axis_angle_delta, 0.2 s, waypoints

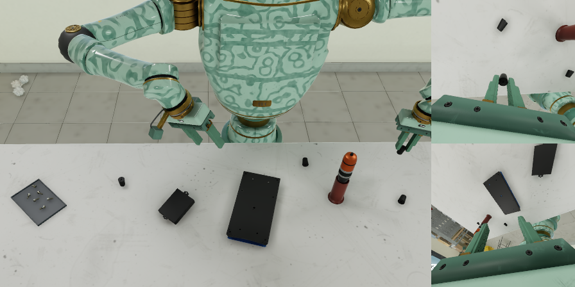R 438 -170 1044, 0 48 -88, -54 -74 -41, 63. L 302 417 878, 0 -10 -99, -20 -97 10, 19. Base. Camera 1143 -168 1772, -69 2 -72, 1 100 1

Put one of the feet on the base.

right position: -1.4 4.0 3.2; rotation: 0.97 0.19 -0.17 33.8; gripper: 4.5
left position: 2.8 -8.2 4.6; rotation: -0.54 -0.15 -0.83 15.4; gripper: 0.0
base: 0.0 0.0 0.0
